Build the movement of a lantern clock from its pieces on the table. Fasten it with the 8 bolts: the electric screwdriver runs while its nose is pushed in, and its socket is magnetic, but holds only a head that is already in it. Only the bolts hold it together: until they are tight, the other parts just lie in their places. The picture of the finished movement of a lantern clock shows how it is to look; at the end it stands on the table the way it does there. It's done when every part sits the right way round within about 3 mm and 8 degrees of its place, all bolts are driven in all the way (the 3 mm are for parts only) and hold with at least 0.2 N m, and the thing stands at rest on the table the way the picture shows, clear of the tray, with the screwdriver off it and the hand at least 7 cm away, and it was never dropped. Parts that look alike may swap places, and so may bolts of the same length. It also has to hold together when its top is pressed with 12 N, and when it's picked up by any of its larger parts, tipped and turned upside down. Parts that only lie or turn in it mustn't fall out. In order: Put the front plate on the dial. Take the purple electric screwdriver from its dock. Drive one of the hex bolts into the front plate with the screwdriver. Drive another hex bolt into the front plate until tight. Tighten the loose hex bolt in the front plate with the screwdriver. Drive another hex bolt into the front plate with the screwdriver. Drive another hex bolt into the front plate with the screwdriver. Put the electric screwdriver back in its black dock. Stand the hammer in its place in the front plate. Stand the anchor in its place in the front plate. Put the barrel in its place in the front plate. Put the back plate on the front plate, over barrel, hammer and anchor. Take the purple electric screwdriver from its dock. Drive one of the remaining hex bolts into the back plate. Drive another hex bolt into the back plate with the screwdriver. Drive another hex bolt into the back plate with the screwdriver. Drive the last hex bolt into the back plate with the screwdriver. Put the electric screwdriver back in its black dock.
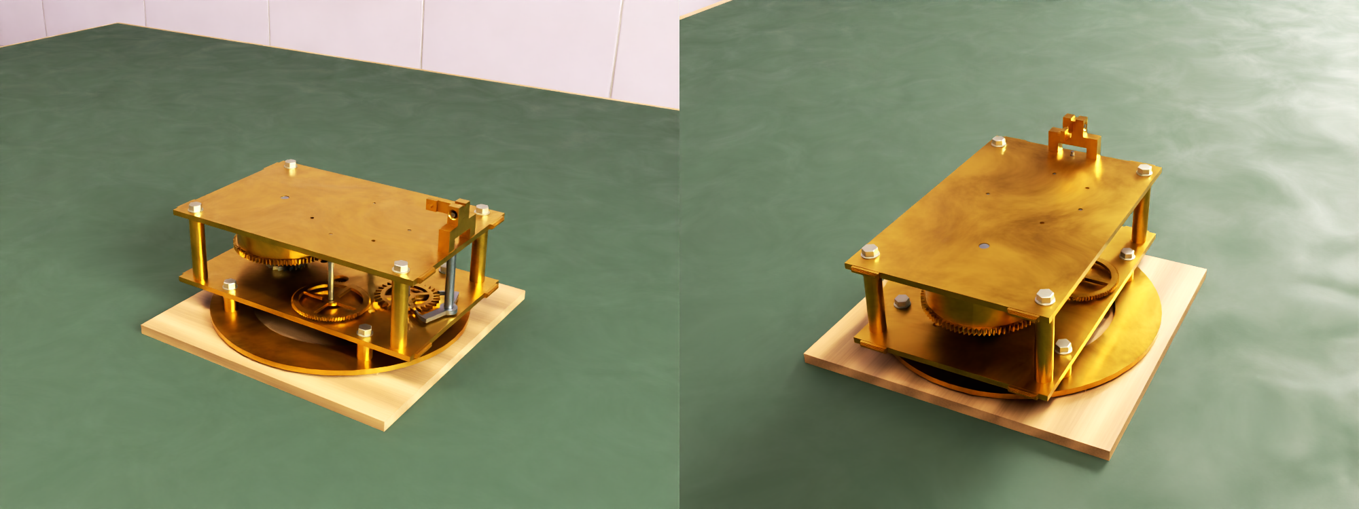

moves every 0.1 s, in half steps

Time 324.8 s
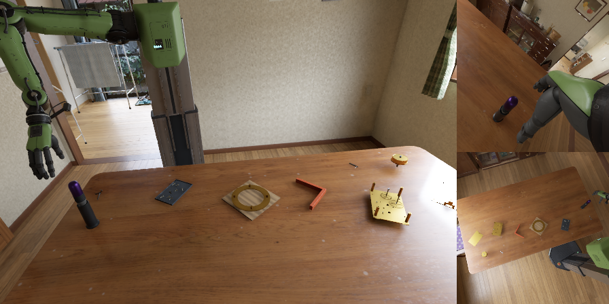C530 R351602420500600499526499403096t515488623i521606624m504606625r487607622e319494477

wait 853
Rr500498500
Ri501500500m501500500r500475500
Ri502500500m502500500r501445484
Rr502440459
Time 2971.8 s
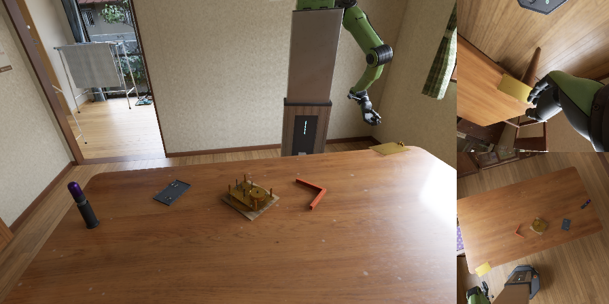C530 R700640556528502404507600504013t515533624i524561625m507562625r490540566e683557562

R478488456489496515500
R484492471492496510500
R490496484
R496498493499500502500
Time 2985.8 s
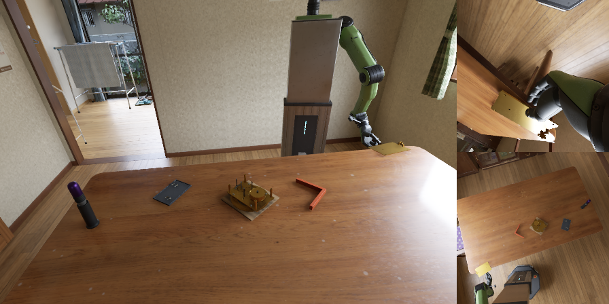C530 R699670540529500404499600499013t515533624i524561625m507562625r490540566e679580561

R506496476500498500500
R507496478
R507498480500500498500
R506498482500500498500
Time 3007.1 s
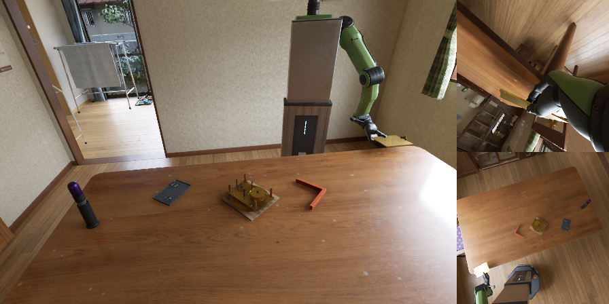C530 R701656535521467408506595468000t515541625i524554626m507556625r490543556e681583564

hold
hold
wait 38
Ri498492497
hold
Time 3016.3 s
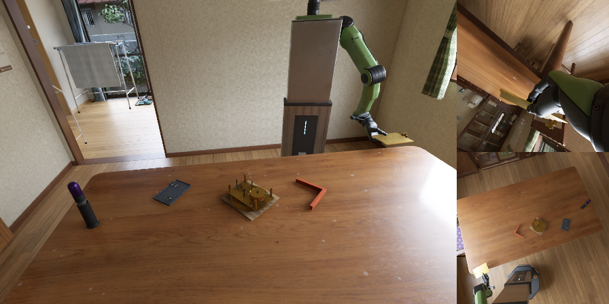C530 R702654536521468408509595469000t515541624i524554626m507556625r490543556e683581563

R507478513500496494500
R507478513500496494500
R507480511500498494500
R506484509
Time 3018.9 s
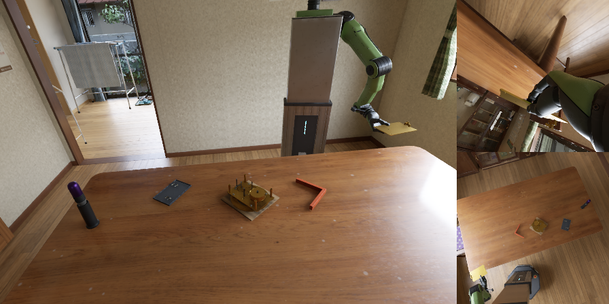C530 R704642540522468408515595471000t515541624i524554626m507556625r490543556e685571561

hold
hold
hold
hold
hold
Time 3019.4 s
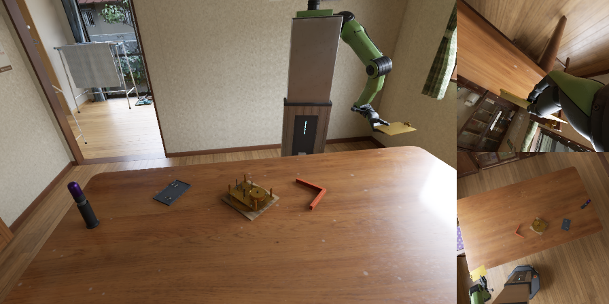C530 R704642540522468408515594471000t515541624i524554626m507556625r490543556e685571561

hold
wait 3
B494500500
B480500500
B464500500
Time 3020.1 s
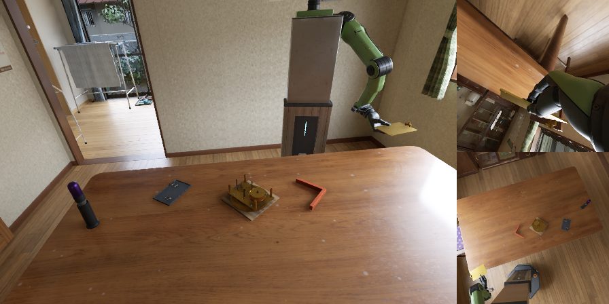C530 R703641536522468408515594471000t515541624i524554626m507556625r490543556e685571558

B456500500
B458500500
B470500500
B486500499
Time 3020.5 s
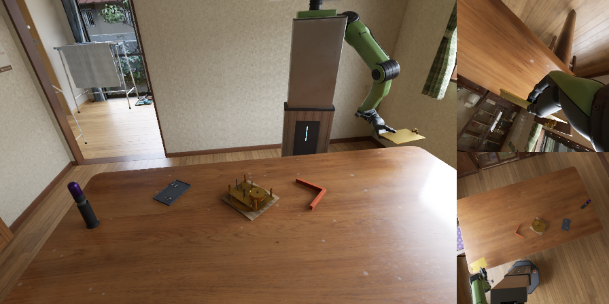C530 R700642519522469408515595472000t515541624i524554626m507556625r490543556e682571542

R500494508 B498500496
R496496501498502499500 B501500489
R487498489500504498500 B501500481
R479500476500504498500 B500500473
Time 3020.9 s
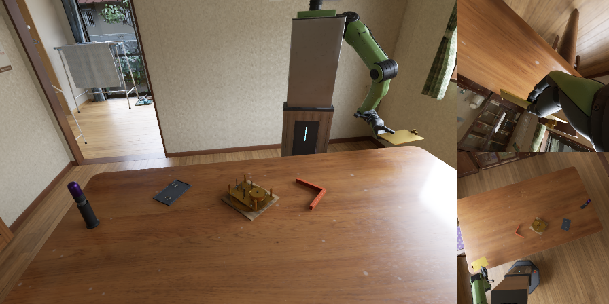C530 R695642516517468407514594470000t515541624i524554626m507556625r490543556e679571539

R477498475500506498500 B500500465
R476498479498506499500 B500500458
R477498483498506499500 B500500452
R478498485 B500500446
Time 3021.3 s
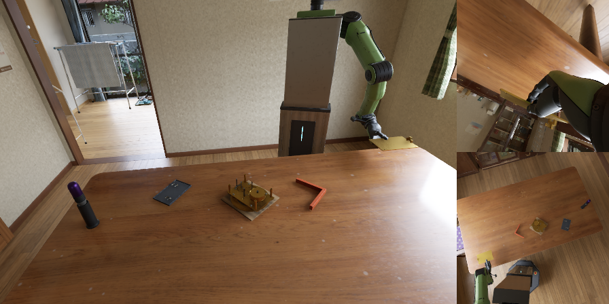C530 R679642502501467406510594468000t515541624i524554626m507556625r490543556e669570530

R478498485500504500500 B500500440
R476498488500504500500 B500500434
R479498489498504499500 B500500430
R479498491498504499500 B500500425
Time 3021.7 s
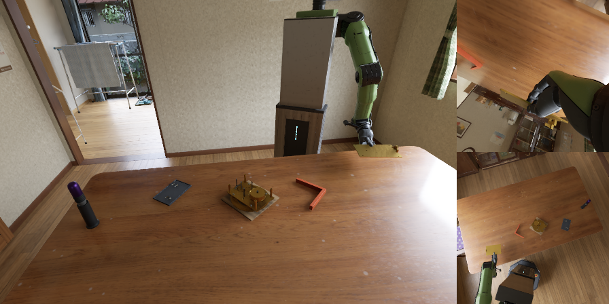C530 R654642489480467408503594466000t515541624i524554626m507556625r490543556e653569521

R480498495498504500500 B500500421
R483498496498504500500 B500500418
R487498497 B500500416
R489496497 B500500414
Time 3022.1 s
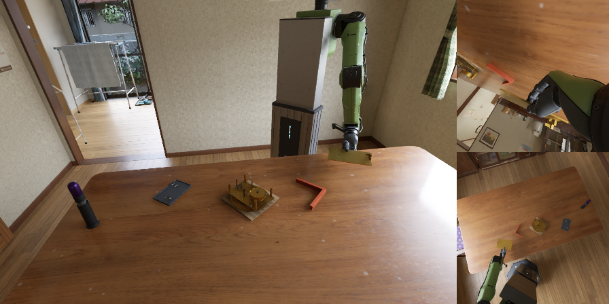C530 R623643482457467416494594466000t515541624i524554626m507556625r490543556e631569514

R491496498m499491496 B500500413
R492498500498502499500 B500500413
B500500413
B500500413
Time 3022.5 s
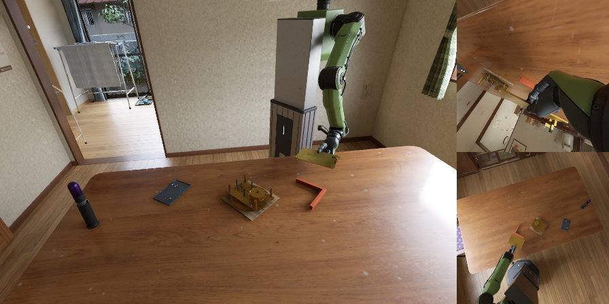C530 R592643483436467430486594469000t515541624i524554626m507556625r490543556e609569512

R502496501 B500500415
R506496500 B500500418
R510496498500498502500 B500500422
R512496497 B500500425
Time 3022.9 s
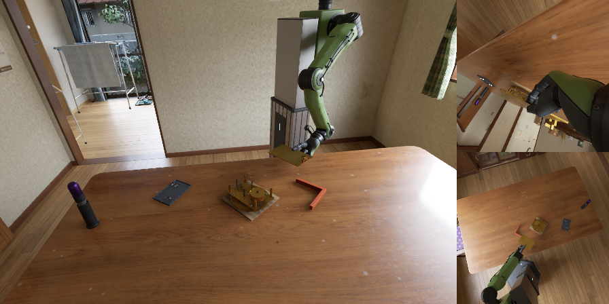C530 R567643491423467446479594473000t515541624i524554626m507556625r490543556e588569515

R513496495500498500500 B500500429
R515496492 B500500434
R516496490498498500500 B500500440
R520496489500498502500 B500500446
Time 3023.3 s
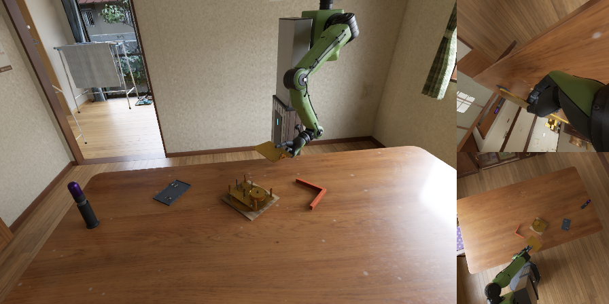C530 R550642499414467460475594477000t515541624i524554626m507556625r490543556e574569520

R521496486500496502500 B500500452
R521496486500496500500 B500500459
R521494484500496500500 B500500466
R523494484500496500500 B500500474
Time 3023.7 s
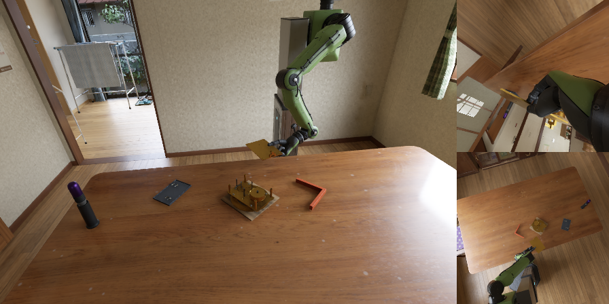C530 R543642504411468467473594480000t515541624i524554626m507556625r490543556e565570523

R524494481500496500500 B500500482
R526496481500496500500 B500500489
R526496481500496502500
R522494482500496502500
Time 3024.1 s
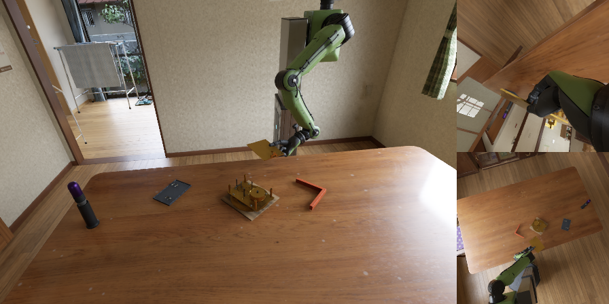C530 R546642502411468466473594481000t515541624i524554626m506556625r490543556e564571523

R517494485
R510496491
R505496497500500500500
hold
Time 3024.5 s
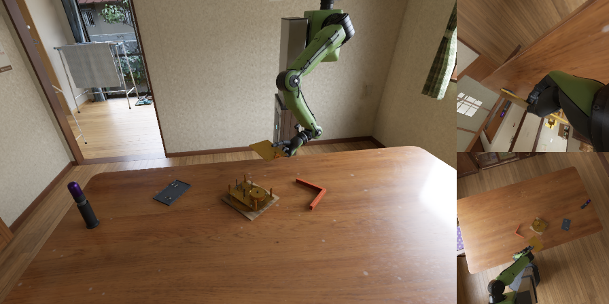C530 R548642500412468465474595480000t515541625i524554626m506556625r490543556e565571521

hold
hold
hold
hold
R500498500
hold
hold
hold
hold
hold
hold
hold
hold
hold
hold
R500496500
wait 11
Rt502515495
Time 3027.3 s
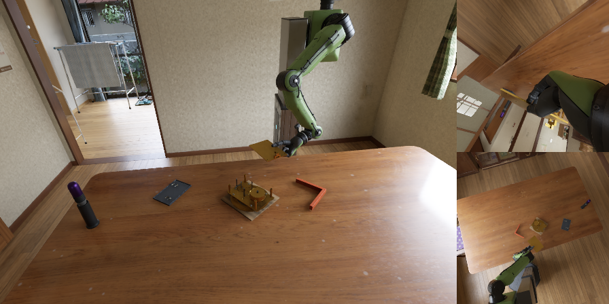C530 R548642500412468465474595480000t515541625i524554626m506556625r490543556e565571521

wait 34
Ri498492497
hold
hold
hold
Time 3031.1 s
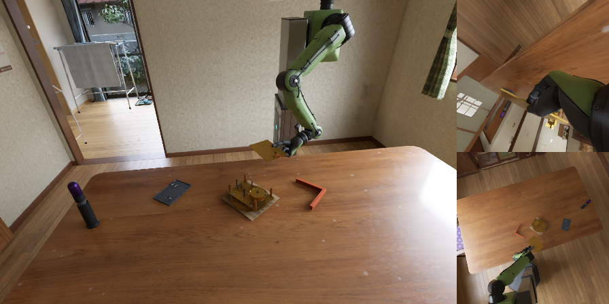C530 R548642500412468465474595480000t515541625i524554626m506556625r490543556e565571521

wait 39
Ri499493497
hold
hold
hold
hold
hold
hold
hold
hold
hold
hold
hold
hold
hold
hold
hold
hold
Rt503515494
Rm499490495
hold
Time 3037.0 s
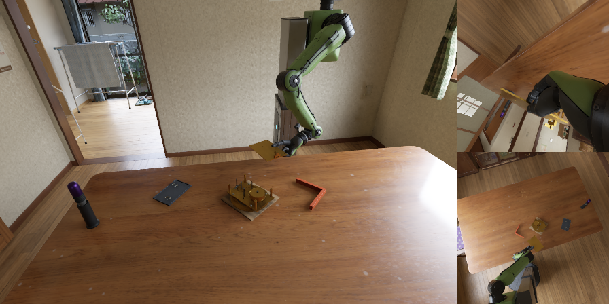C530 R548642500412468465474595480000t515541625i524554625m506556625r490543556e565571521

hold
Ri498492498
hold
hold
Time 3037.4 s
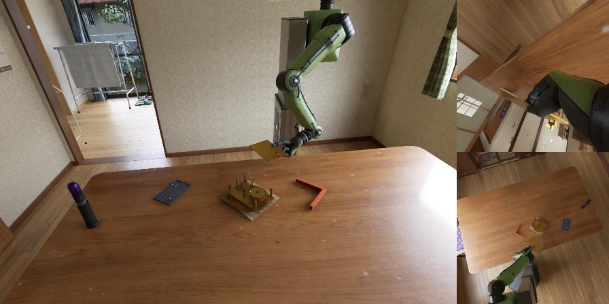C530 R548642500412468465474595480000t516541625i524554626m506556625r490543556e565571521

Ri498492497m499491496
hold
hold
hold
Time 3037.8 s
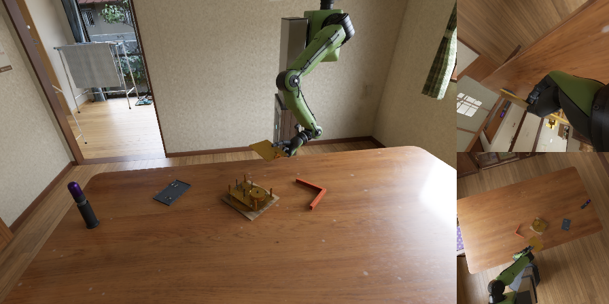C530 R548642500412468465474595480000t515540625i524554626m506556625r490543556e565571521

hold
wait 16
Rt502516495
hold
hold
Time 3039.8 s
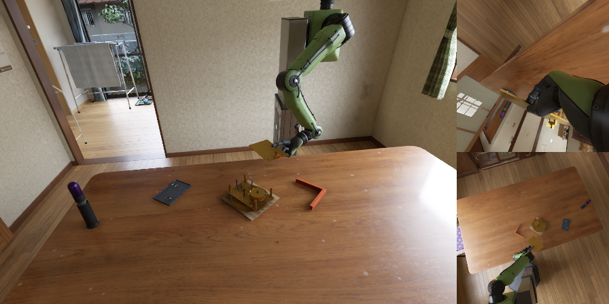C530 R548642500412468465474595480000t515541625i524554626m506556625r490543556e565571521

hold
Rt502515494
hold
hold
hold
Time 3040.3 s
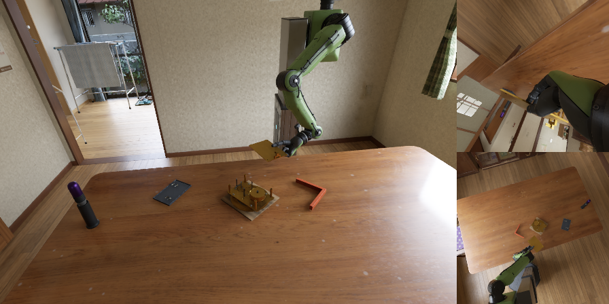C530 R548642500412468465474595480000t515541625i524554626m506556625r490543556e565571521

Ri497491497
hold
hold
hold
Ri499492496
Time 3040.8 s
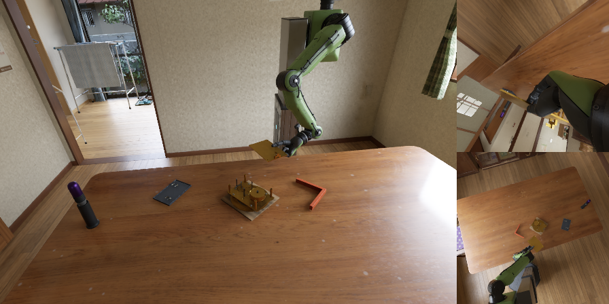C530 R548642500412468465474595480000t515540625i523554626m506556625r490543556e565571521

hold
hold
hold
hold
hold
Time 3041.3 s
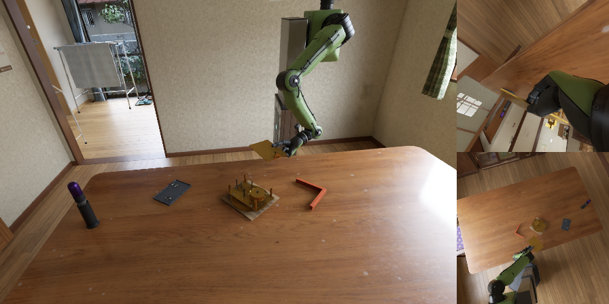C530 R548642500412468465474595480000t515541625i524554625m506556625r490543556e565571521

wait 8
Ri497491497
hold
hold
hold
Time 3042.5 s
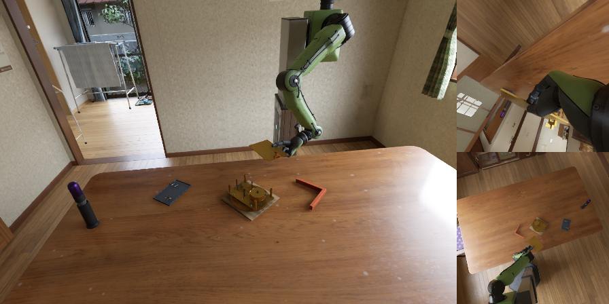C530 R548642500412468465474595480000t515541625i523554626m506556625r490543556e565571521

hold
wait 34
R501496498500498500500
R502496491502496501500
R505498480502494501500t502515495
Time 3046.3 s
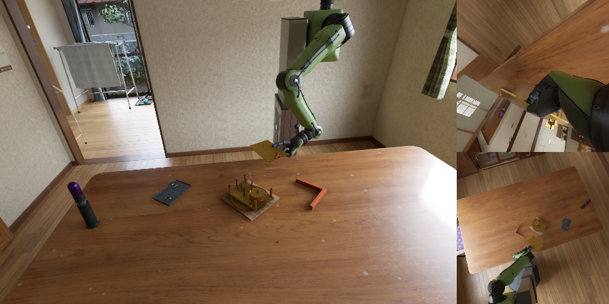C530 R548642499412469463474595482000t515541625i523554626m506556625r490543556e565570521

R511500470502492500500
R516500459501490498500
R520498449502488500500i499492497
R524498440502486500500
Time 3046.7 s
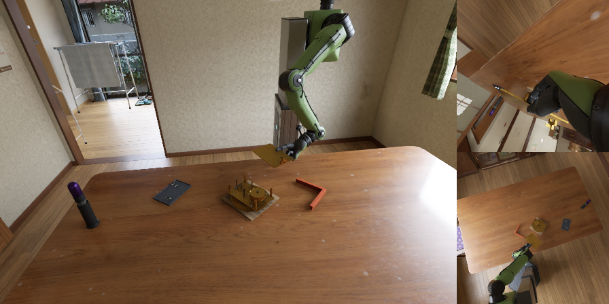C530 R551642489415471456477596481000t515541625i524554626m506556625r490543556e567570516

R525498438501484498500
R525498436501484498500
R523498436502484500500i498491497
R525496438502484500500
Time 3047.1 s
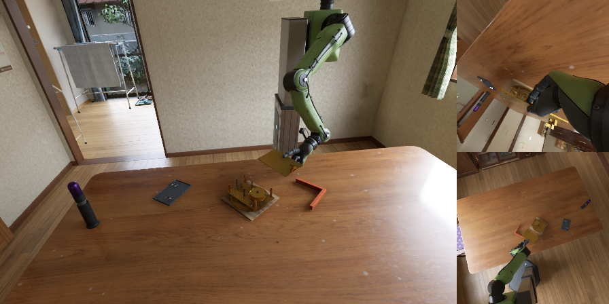C530 R557643476420474446481596481000t515541625i524554626m506556625r490543556e571568510

R527494437502484500500
R527494437502484500500
R528494439502484500500t502515494
R530494441502486500500
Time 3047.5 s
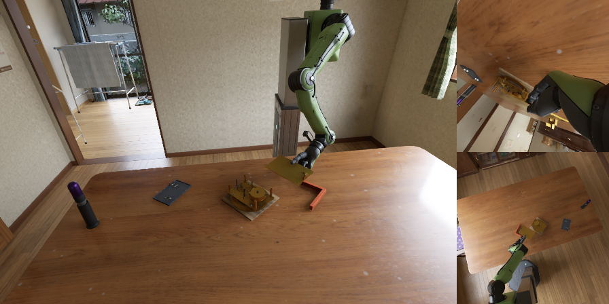C530 R563643462426476437484597482000t515540625i524554626m506556625r490543556e575567504

R535496442502486500500
R535494442501486498500
R535492443500486500500
R535490443500486500500
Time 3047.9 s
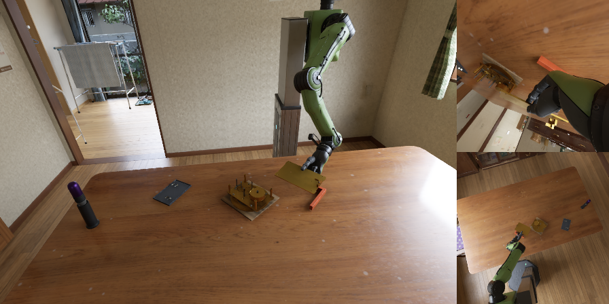C530 R570643450433477430487597482000t515540625i524553626m506556625r490543556e580566499

R535490443500486500500
R537488443500486500500
R539490444502486500500
R540488446502486500500
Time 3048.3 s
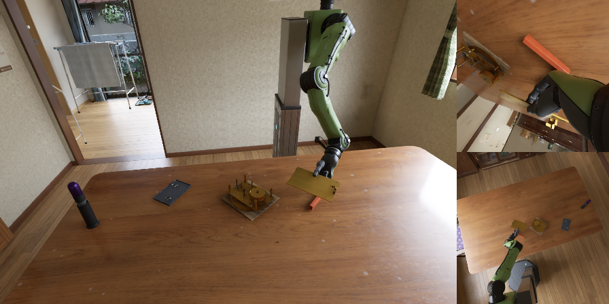C530 R578642437440479423489598482000t515540625i524553626m506556625r490543556e584565494

R540486448500486500500
R542484448500486500500
R545486449500486500500
R546486453500488502500
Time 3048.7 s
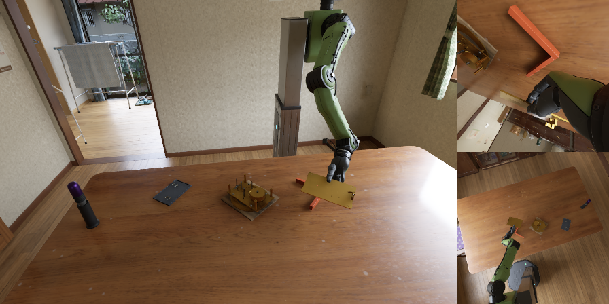C530 R587640426448480417491598482000t515540625i524553626m506556625r490543556e589563490

R550484454500488502500
R552484454500488500500i498491496
R553484457500488500500
R556484459500490500500
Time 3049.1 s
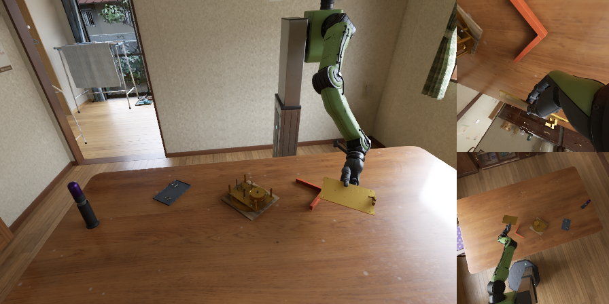C530 R598638416455481413492598483000t515540625i524553626m506556625r490543556e595564488

R556482461500490500500
R558480462500490500500
R557480465500490500500
R558482467500490500500t503515495
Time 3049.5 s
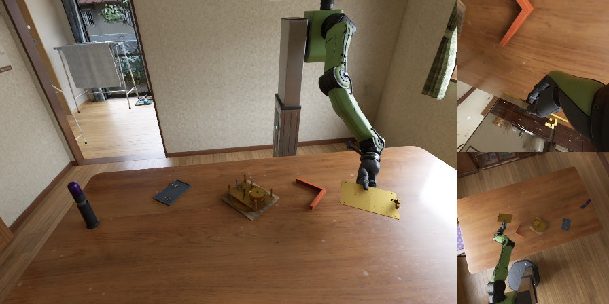C530 R611635408461482410494598483000t515540625i524553625m506556625r490543556e601565486

R558480469500490500500
R561478472500488500500
R561478474500488500500
R562478476500488500500
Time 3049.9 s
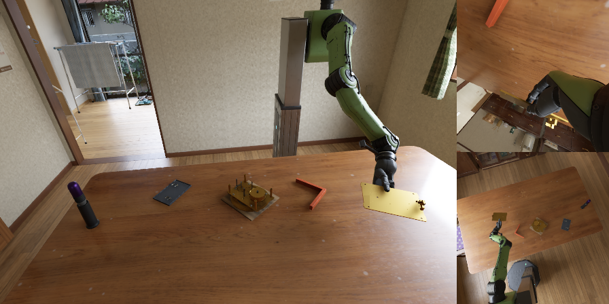C530 R624632402468483407495599484000t515540625i524553625m506556625r490543556e606565484

R562478478500488500500
R563478480502488501500
R562480484502488501500
R563480488502488501500
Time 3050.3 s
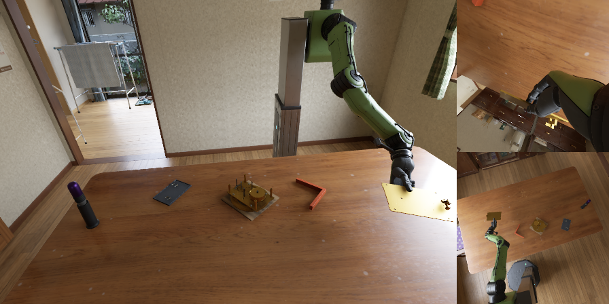C530 R637629397476485404496599486000t515540625i524553626m506556625r490543556e612566483

R565478489502486500500
R566480493502484500500
R565480496502484501500
R565482498502484501500
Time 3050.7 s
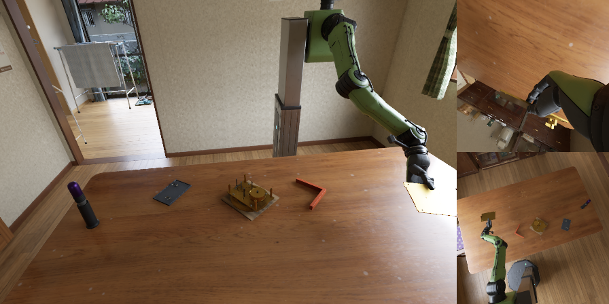C530 R652626395487488402496599489000t515540625i524553625m506556625r490543556e617567482

R568484499502482501500
R567486503502480501500
R566488508502480501500
R565488510502480501500
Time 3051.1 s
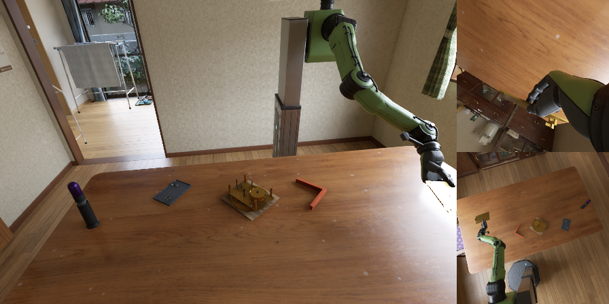C530 R667624395501492400497600492000t515540625i524553625m506556625r490543556e621568483

R565490510502478500500
R563490511502478500500
R561490513500478502500
R562490517500476502500
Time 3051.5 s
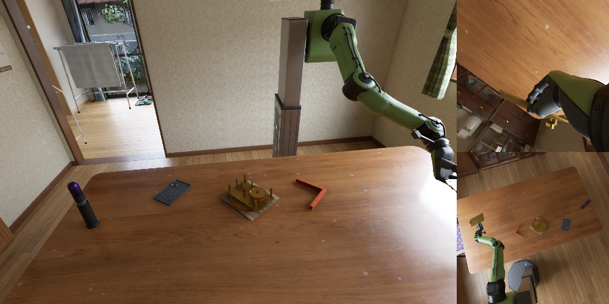C530 R681624398517495402497600494000t515540625i524553625m506556625r490543556e624570483

R563490521500474500500
R564490523500474498500
R562490525500474498500
R559490530498474499500
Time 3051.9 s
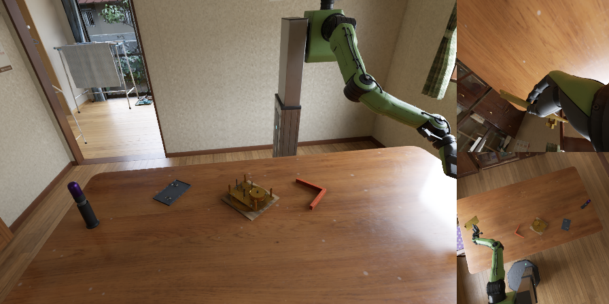C530 R695623403535496406498600495000t515540625i524553625m506556625r490543556e626571484

R557490531498472499500
R556488533498470499500
R553488536497470497500
R552488540497468497500
